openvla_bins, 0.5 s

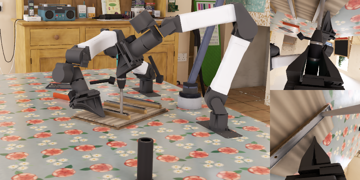R -118 89 1608, 40 88 -27, 43 -44 -79, 0. L -48 -59 1576, -74 44 51, -48 18 -86, 34. Camera 473, 2 -97 -22

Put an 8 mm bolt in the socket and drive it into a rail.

128 128 128 128 128 128 0 128 128 128 128 128 128 83
